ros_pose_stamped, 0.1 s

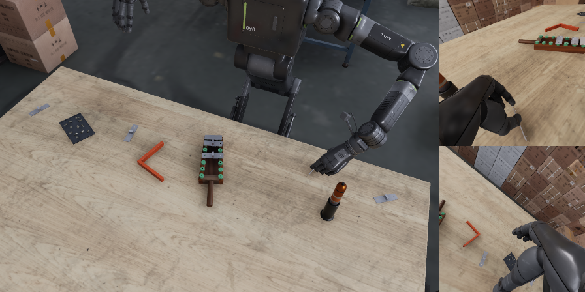R 353 -338 473, 0 0 -100, 100 0 0, 96, tips 15 -12 123, 21 106 124, 4 106 125, -13 107 122, -28 104 102. L 357 344 66, -17 -42 -89, -92 40 -2, 9, tips 15 -30 124, 15 -64 125, 7 -44 74, -10 -40 66, -21 -39 59. Base. Camera 1194 317 1083, -58 -25 -77, -40 92 1
right_pose: {position: {x: 0.3530, y: -0.3382, z: 0.4730}, orientation: {x: -0.707, y: -0.707, z: -0.001, w: 0.001}}
right_gripper: {position: 0.0960}
right_thumb: {thumb_x: 0.0150, thumb_y: -0.0120, thumb_z: 0.1231}
right_index: {index_x: 0.0211, index_y: 0.1056, index_z: 0.1242}
right_middle: {middle_x: 0.0040, middle_y: 0.1062, middle_z: 0.1253}
right_ring: {ring_x: -0.0125, ring_y: 0.1067, ring_z: 0.1216}
right_little: {little_x: -0.0282, little_y: 0.1044, little_z: 0.1022}
left_pose: {position: {x: 0.3567, y: 0.3439, z: 0.0659}, orientation: {x: 0.530, y: -0.815, z: 0.135, w: 0.192}}
left_gripper: {position: 0.0093}
left_thumb: {thumb_x: 0.0149, thumb_y: -0.0297, thumb_z: 0.1240}
left_index: {index_x: 0.0150, index_y: -0.0642, index_z: 0.1254}
left_middle: {middle_x: 0.0065, middle_y: -0.0439, middle_z: 0.0740}
left_ring: {ring_x: -0.0098, ring_y: -0.0400, ring_z: 0.0658}
left_little: {little_x: -0.0212, little_y: -0.0394, little_z: 0.0593}
base: {forward: 0.0000, left: 0.0000, turn_left: 0.000}

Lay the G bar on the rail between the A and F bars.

right_pose: {position: {x: 0.3533, y: -0.3379, z: 0.4730}, orientation: {x: -0.707, y: -0.707, z: 0.000, w: 0.001}}
left_pose: {position: {x: 0.3503, y: 0.3628, z: 0.0422}, orientation: {x: 0.549, y: -0.796, z: 0.148, w: 0.210}}
left_thumb: {thumb_x: 0.0150, thumb_y: -0.0296, thumb_z: 0.1240}
left_index: {index_x: 0.0146, index_y: -0.0645, index_z: 0.1254}
left_middle: {middle_x: 0.0065, middle_y: -0.0438, middle_z: 0.0740}
left_ring: {ring_x: -0.0098, ring_y: -0.0399, ring_z: 0.0656}
left_little: {little_x: -0.0212, little_y: -0.0396, little_z: 0.0586}
base: {forward: 0.0000, left: -0.0001, turn_left: 0.000}
